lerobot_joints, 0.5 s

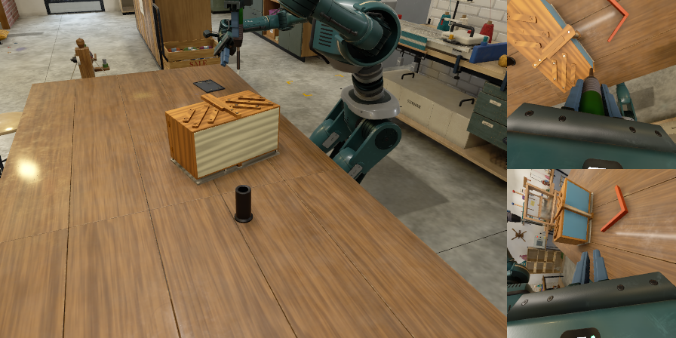R joints 46 66 -51 97 -46 62 -21, 458 -209 939, 9 89 -44, 54 -41 -73, 9. L joints 118 31 -89 95 -65 102 47, 425 108 1121, 1 0 -100, -34 -94 0, 31. Torso joints 352. Base. Camera 506 1301 1373, -9 -84 -53, -99 11 0
{"right_j1.pos": 45.9, "right_j2.pos": 65.8, "right_j3.pos": -51.0, "right_j4.pos": 96.9, "right_j5.pos": -46.1, "right_j6.pos": 62.4, "right_j7.pos": -21.1, "right_grip.pos": 8, "left_j1.pos": 117.6, "left_j2.pos": 30.7, "left_j3.pos": -89.0, "left_j4.pos": 95.0, "left_j5.pos": -64.8, "left_j6.pos": 102.3, "left_j7.pos": 47.3, "left_grip.pos": 28, "t1.pos": 352.1, "forward.pos": 0.0, "left.pos": 0.0, "turn_left.pos": 0.0}

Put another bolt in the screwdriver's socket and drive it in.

{"right_j1.pos": 55.7, "right_j2.pos": 66.5, "right_j3.pos": -59.9, "right_j4.pos": 91.6, "right_j5.pos": -55.4, "right_j6.pos": 68.4, "right_j7.pos": 20.7, "right_grip.pos": 9, "left_j1.pos": 116.4, "left_j2.pos": 41.0, "left_j3.pos": -91.1, "left_j4.pos": 101.0, "left_j5.pos": -67.1, "left_j6.pos": 102.0, "left_j7.pos": 42.2, "left_grip.pos": 1, "t1.pos": 352.4, "forward.pos": 0.0, "left.pos": 0.0, "turn_left.pos": 0.0}
